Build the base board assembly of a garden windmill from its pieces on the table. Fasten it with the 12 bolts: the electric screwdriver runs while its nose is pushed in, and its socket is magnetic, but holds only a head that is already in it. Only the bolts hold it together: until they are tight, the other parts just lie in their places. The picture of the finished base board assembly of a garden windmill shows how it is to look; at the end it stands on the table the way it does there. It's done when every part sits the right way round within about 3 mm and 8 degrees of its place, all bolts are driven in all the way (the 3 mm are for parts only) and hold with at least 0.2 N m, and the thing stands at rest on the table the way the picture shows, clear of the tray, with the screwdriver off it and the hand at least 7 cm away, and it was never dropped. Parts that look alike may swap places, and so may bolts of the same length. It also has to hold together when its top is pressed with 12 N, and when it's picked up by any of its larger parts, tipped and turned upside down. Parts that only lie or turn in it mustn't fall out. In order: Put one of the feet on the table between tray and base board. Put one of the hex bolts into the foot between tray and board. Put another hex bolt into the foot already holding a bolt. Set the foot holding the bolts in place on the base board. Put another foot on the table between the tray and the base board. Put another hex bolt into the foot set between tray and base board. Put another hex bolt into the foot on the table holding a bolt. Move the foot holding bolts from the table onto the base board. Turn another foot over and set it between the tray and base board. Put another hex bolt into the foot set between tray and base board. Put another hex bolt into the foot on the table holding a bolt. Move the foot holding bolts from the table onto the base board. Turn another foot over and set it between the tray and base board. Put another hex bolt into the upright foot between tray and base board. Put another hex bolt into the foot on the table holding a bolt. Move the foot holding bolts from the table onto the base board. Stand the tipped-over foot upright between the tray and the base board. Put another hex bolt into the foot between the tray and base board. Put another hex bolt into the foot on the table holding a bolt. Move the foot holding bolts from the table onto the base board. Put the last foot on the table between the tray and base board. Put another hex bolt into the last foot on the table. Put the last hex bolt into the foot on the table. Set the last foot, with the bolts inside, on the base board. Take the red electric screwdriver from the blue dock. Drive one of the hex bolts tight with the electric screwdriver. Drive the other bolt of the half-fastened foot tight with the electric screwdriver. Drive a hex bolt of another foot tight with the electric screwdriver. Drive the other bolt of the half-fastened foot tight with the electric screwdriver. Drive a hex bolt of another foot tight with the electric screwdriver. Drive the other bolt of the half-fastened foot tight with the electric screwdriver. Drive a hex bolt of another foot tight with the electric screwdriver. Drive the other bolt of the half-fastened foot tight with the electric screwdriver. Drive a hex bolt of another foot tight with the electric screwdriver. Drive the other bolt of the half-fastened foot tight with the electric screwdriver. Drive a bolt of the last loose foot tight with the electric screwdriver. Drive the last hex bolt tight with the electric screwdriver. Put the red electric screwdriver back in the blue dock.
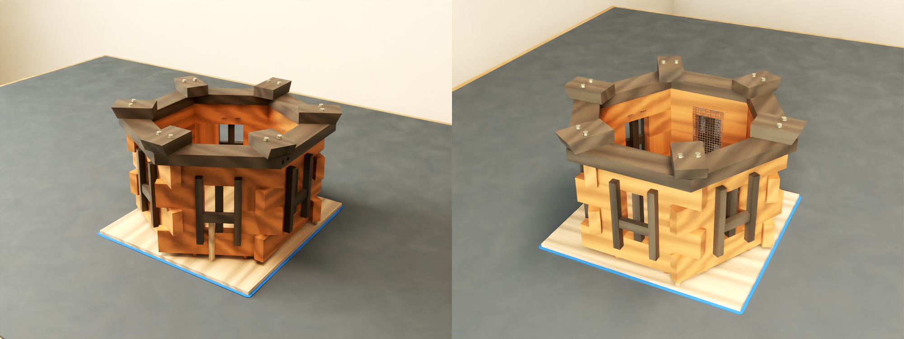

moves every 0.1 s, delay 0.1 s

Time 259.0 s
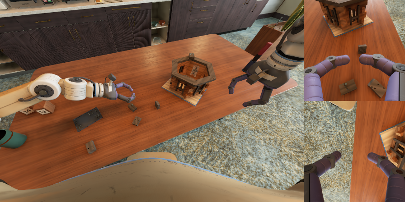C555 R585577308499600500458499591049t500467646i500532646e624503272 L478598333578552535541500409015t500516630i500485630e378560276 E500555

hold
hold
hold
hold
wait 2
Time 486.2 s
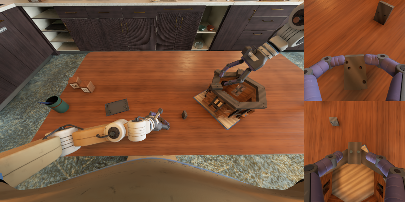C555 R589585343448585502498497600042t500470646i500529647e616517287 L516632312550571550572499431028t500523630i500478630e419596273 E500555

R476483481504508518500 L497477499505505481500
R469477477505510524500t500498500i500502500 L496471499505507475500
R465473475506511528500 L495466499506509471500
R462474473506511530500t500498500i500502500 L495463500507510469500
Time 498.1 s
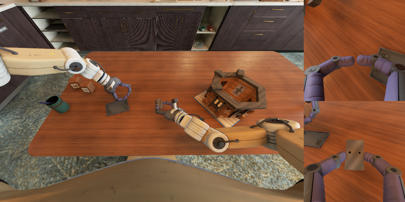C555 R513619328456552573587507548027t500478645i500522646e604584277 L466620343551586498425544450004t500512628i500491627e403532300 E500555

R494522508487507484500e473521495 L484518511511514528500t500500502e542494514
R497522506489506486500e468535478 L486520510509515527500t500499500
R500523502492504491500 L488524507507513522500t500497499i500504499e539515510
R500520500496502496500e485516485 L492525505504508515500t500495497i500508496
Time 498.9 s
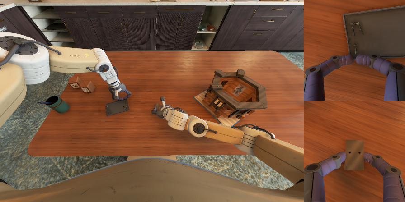C555 R511633331474570566592496539027t500479645i500522646e592594272 L457636348511599505404512476005t500511630i500490630e422537305 E500555

hold
hold
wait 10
R499502499499500499500
R499506499497500499500
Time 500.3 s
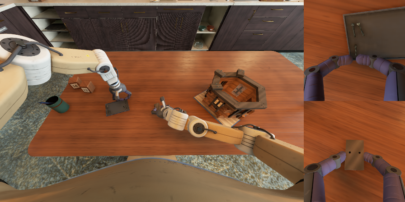C555 R511633331474570566592496540027t500479645i500522646e592594271 L457636348511599505404512476005t500511630i500490631e422537305 E500555

R499509499496500499500
R499511499496500498500
R499510499
R500507499
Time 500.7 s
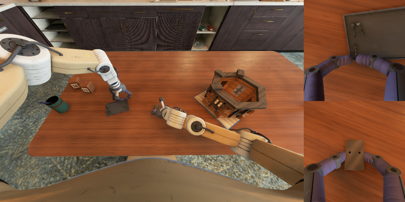C555 R511637332476574562592496540027t500479645i500522646e588597268 L457636348511599505404512476005t500511630i500490631e422537306 E500555

R501504499500500500500i500462480
R501501499
hold
hold
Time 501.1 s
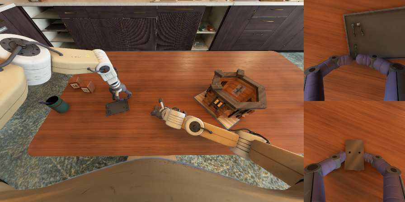C555 R511639332476574562592496540027t500478645i500522646e588597268 L457636348511599505404512476005t500511630i500490631e423537306 E500555

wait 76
L500501498
Re500499502 L500507497500499500500
L500511497
L500513497500499500500
L500512497500499500500
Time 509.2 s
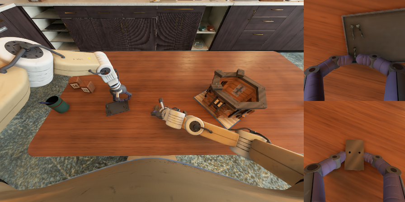C555 R511639332476574562592496540027t500478645i500522646e589597269 L457640348511599505404512475005t500511630i500490631e423540305 E500555

L501509498
L501505499
L501502499
hold
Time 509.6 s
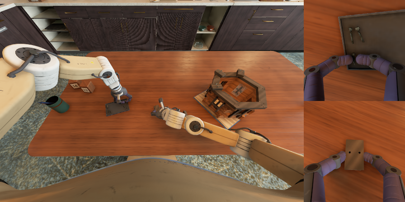C555 R511639332476574562592496540027t500478645i500522646e589597269 L457644348511599505404512474005t500511630i500490630e424542305 E500555

Lt500501500
hold
Li500499501
hold
Li500498501
Lt500496500i500504501
hold
Lt500496500i500504500
Li500501500
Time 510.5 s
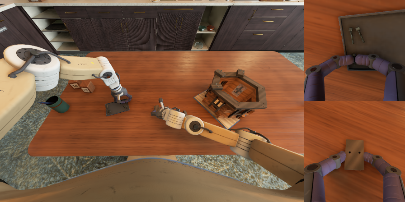C555 R511639332476574562592496540027t500478645i500522646e589597269 L457644348512599505404512474000t500508630i500493630e424543305 E500555

Lt500499499i500503498
Lt500498498i500505497
hold
Lt500497498i500506497
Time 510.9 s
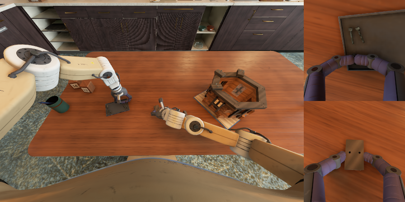C555 R511639332476574562592496540027t500478645i500522646e589597269 L457644348511599505404512474000t500508629i500494630e424543305 E500555

hold
Lt500496498i500507496
hold
hold
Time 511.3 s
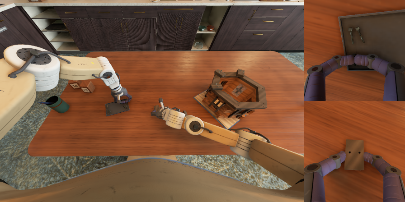C555 R511639332476574562592496540027t500478645i500522646e589597269 L457644348511599505404512474000t500507629i500494630e424543305 E500555

hold
Le497519497
hold
L498495497
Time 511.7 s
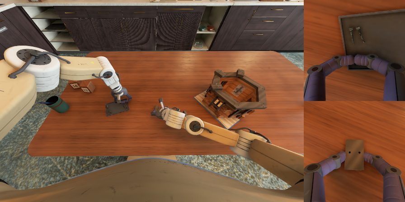C555 R511639332476574562592496540026t500478645i500522646e589597269 L457644348512599505404513474000t500507629i500494630e422547305 E500555

L500489498
L500484498
L500483498
L500485499
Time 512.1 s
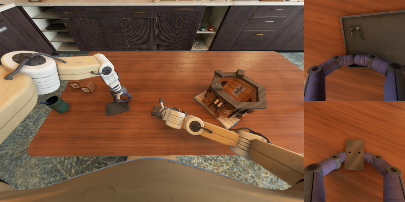C555 R511639332476574562592496540026t500478645i500522646e589597269 L457640347511599505404512474000t500507629i500494630e421544305 E500555

hold
hold
hold
hold
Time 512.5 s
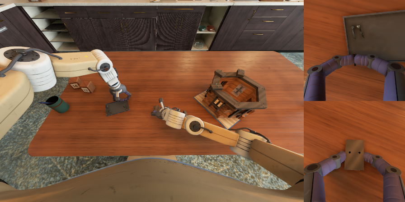C555 R511639332476574562592496540026t500478645i500522646e589597269 L457637348511599505404512474000t500507629i500494630e420543305 E500555

hold
hold
hold
hold
hold
Li500508496
hold
hold
hold
hold
Li500507495
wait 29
Rt500519493i500470487
Rt500507498i500489497 L500497499
R500499499t500499500i500501500 L500496499
R501494499t500497500i500503500 L501494498
R500486499t500496500i500504500 L501492498
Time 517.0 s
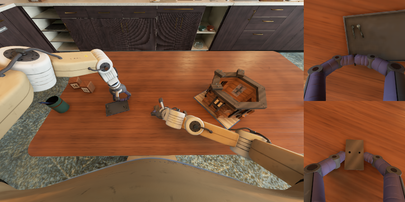C555 R511639332476575562592496540030t500476645i500523646e589597269 L457637348511599505404512474000t500507630i500494630e420542305 E500555

R500475500501497498500t500491500i500509500 L503490498500499500500
R500470500503493496500 L506490498500497499500
R501475500506485491500t500495500i500505500 L508492497501494497500
R501485500509479486500 L508494497501491495500
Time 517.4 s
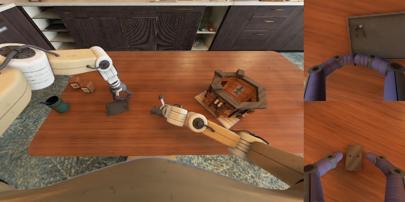C555 R511628332474574562586489549048t500467646i500532646e587599266 L459633347513599506406514470000t500507630i500494630e419541305 E500555

R501490500512475483500e511490512 L510496496501490494500
R501491501513474483500 L512498496500489494500
R501492501512475484500 L513498496500489493500
R501492500512475483500e513484516 L513497497500489493500
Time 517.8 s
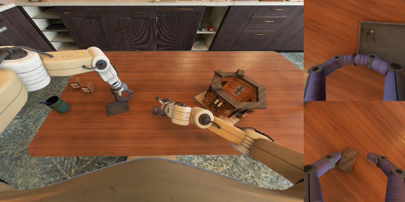C555 R511625332469570565562463569048t500467646i500532646e593594271 L463632347519598509412521458000t500507630i500494630e415543304 E500555

R501491499513475483500 L513498495500489493500
R502491500513475483500 L513498495500489493500
R502492500513476483500 L514497496500489493500
R502492500513476482500 L513497496499489493500
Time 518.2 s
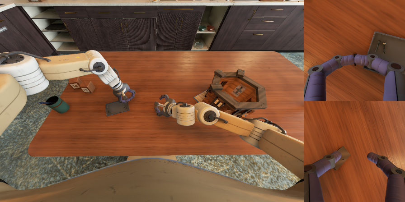C555 R511622331463566565524439575048t500467646i500532646e599586278 L469632345527595513422529444000t500507630i500494630e411546302 E500555

R502492499514476481500e510479516 L513497496499489493500
R502492499514476481500 L513498496499489492500
R502492499514476481500 L513498496499489492500
R503493499513477481500 L513498495499490492500
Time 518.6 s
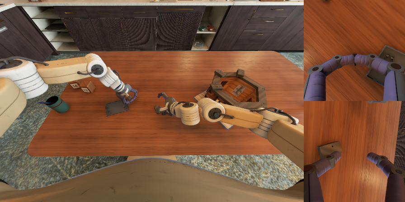C555 R512620331458564565480424562048t500467646i500532646e603578284 L474631345534593516436536432000t500507630i500494630e409549301 E500555

R503493498514477481500 L513498496498490493500
R503492499515478482500 L513498496498490493500e499506498
R503492499515477482500 L514497497498490492500
R504492499515478481500e507481508 L513498496498490492500
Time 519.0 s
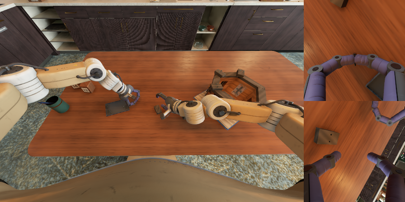C555 R513618330454562564444424534048t500467646i500532646e606571286 L480631343541589519450540423000t500507630i500494630e407552300 E500555

R504493498515478480500 L513498495497490492500
R504493498515478480500 L514497496497490492500
R504494499515478480500 L514498496497490491500
R504493499515478480500 L514498496497490491500
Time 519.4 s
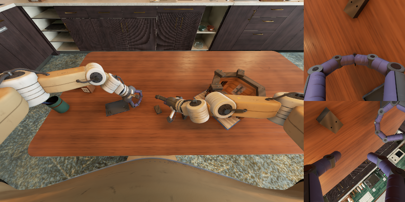C555 R516616330452562562419441496048t500467646i500532646e609564289 L486630342548585522467541415000t500507630i500494630e406557298 E500555

R503494498514478480500 L513498495497491492500
R504494498515478480500 L513498496497491492500
R505495498515478481500 L513498497497491491500
R505494498515478481500e504484503 L513499496496491491500
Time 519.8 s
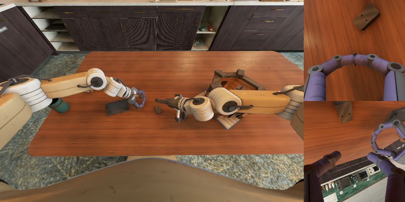C555 R518614330451563560413470460048t500467646i500532646e611559290 L491630341554580525483540410000t500507630i500494630e406562296 E500555

R505493498515479480500 L513498496496491491500
R505493498516479479500 L513498496496491491500
R505494498515479479500 L512498496496491491500
R506494499515479479500 L513498496496492491500
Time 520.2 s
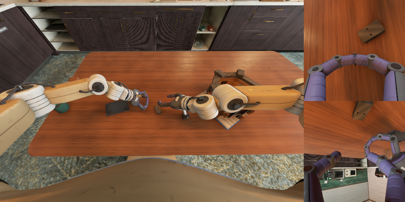C555 R521612330451564559427506432048t500467646i500532646e612553291 L497630340561574528500535406000t500507630i500494630e406567294 E500555

R506494499515479480500 L513497496496492491500
R506495498515478479500 L513498496495492491500
R506494498514479480500 L513498496495492491500e503509496
R506494498514479480500 L513498496495492491500
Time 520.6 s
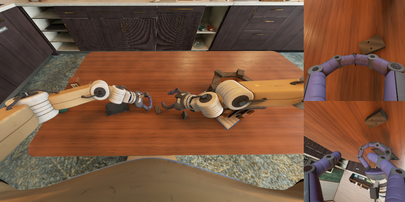C555 R524610330452566558457540419048t500467646i500532646e612548292 L502629339566569530515527405000t500507630i500494630e407571292 E500555

R507495498515478479500e500484503 L514498496495493490500
R507495499515479479500 L513498496495493490500
R507494499514479479500 L512499496495493490500
R507493499514479479500 L512499496495493491500
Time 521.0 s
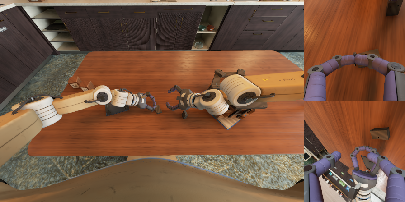C555 R527607331454568557498564423048t500467646i500532646e613541293 L508628338572562532528517406000t500507630i500494630e408576289 E500555

R508494499514480479500 L512499497494493491500
R509494500514480478500 L511500497494494491500
R508494499513479478500 L509503497495495491500
R508494499513478478500 L507505497496495492500
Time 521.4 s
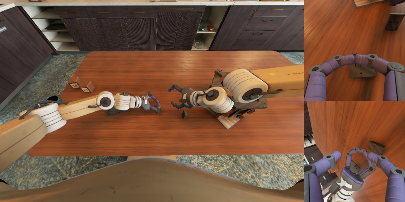C555 R530604331458570558539572442048t500467646i500532646e612536294 L513629337576555534538505408000t500507630i500494630e410581286 E500555

R508494499512479478500 L506507497
R508494499512479478500 L505509498
R508494499512479478500e495484502 L503509498
R510494500512479477500 L501507498
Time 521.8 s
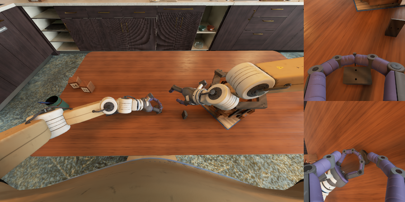C555 R533602331462572558574561472048t500467646i500532646e611530294 L516633336578552535541500409000t500507630i500494630e413584284 E500555

R510494500512479477500 L500505498
R510494500511480477500 L500503499
R510494500511480477500
R509494500510480476500
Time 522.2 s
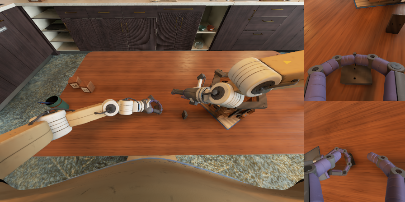C555 R537599332469574560594535506048t500467646i500532646e609524295 L516635336578552535541500409000t500507630i500494630e413585284 E500555

R508494499509480477500
R507494499508482480500
R506495499506487485500
R504496499504492490500e495492501
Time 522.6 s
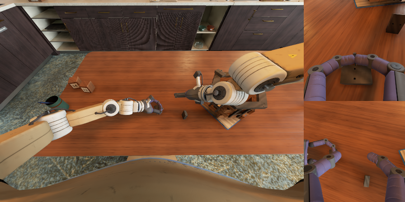C555 R540598332474574562594503535048t500467646i500532646e607520295 L516635336578552535541500409000t500507630i500494630e413585283 E500555

R501498499502496495500
hold
hold
hold
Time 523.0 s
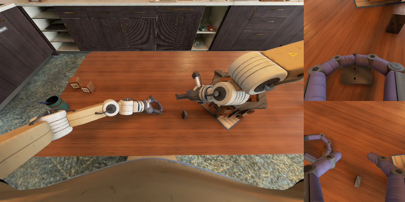C555 R541598332476574562592497539048t500467646i500532646e605519295 L516635336578552535541500409000t500507630i500494630e414585283 E500555

Li500508495
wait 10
L499499499
L498501499
L497502499
L497502498
L498501499
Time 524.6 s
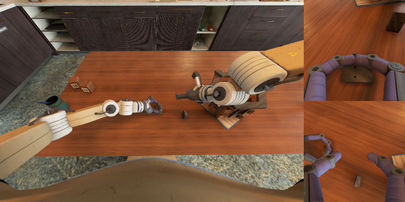C555 R541598332476574562592497539048t500467646i500532646e605519295 L515637336578552535541500409000t500507630i500494630e413586283 E500555

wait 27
Li500508494
hold
hold
hold
hold
hold
hold
hold
hold
hold
hold
hold
hold
hold
hold
L499500498
L499502498
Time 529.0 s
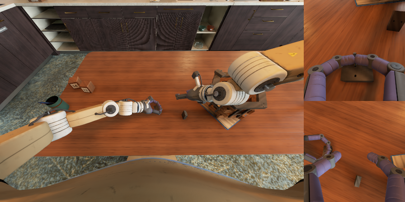C555 R541598332476574562592497539048t500467646i500532646e605519295 L515637336578552535541500409000t500507630i500494630e413586283 E500555

L499502498501500498500
L499501499502500494500
L498501499503500492500
L497501499505500490500
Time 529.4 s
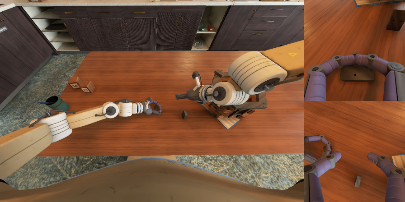C555 R541598332476574562592497539048t500467646i500532646e605519295 L515638336581546536541500409000t500507630i500494630e413588280 E500555

L497501498505500489500
L497502498506500488500
L498503498506500487500
L498503497506499487500t500497498i500507495
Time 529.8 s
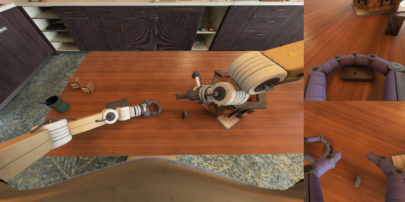C555 R541598332476575562592497539048t500467646i500532646e606519296 L514638336587531539541500409000t500508630i500494630e414593275 E500555

L498502498504499491500t500499499i500503498
Lt500501500i500499500
L500498499501500499500t500503500i500497500
Lt500505500i500495500
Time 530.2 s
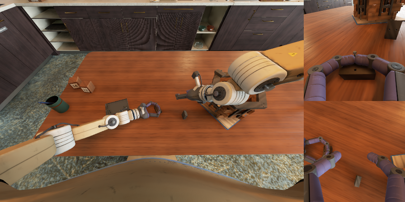C555 R541598332476575562592497539048t500467646i500532646e605519295 L514639336589520540541500409000t500509630i500494630e416595273 E500555

Lt500507500i500491500
hold
hold
hold
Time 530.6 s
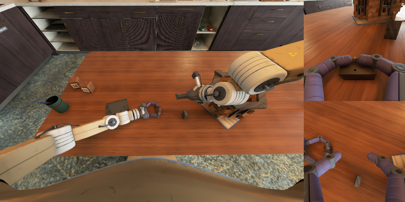C555 R541598332476574562592497539048t500467646i500532646e605519296 L514639336589520540541500409013t500515630i500486630e416595273 E500555

hold
hold
L496496498e496496503
L492492496
L487482496501501502500
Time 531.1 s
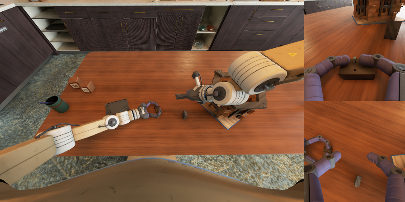C555 R541598332476574562592497540048t500467646i500532646e605519296 L513638335589520540541500409015t500516630i500485630e413594273 E500555

L483474496503501506500t500499500
L477477498507503514500i500501500
L471487500510505523500
L468494501511507528500t500498499i500503499
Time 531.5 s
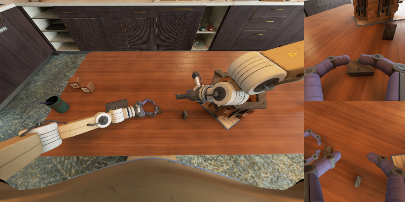C555 R541598332476574562592497540048t500467646i500532646e606519296 L505630334587530540538512408014t500515630i500485630e400586276 E500555

L467496501512509529500t500496499i500505498
L469497500511511529500t500495498i500507497e484464520
L469497501510513529500i500505498
L469497502508514528500t500502502i500497502
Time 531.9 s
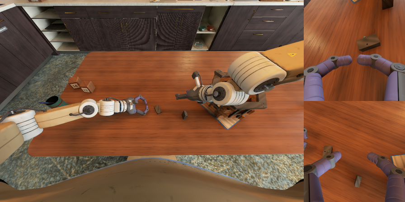C555 R541598332476574562592496539048t500467646i500532646e606519296 L491630335573557537516539409004t500511628i500491628e392572283 E500555

L469497502507515528500t500503502i500496503
L468497502506516528500
L468497502504518528500t500500501i500499501
L469497503503519527500t500499500e514466523
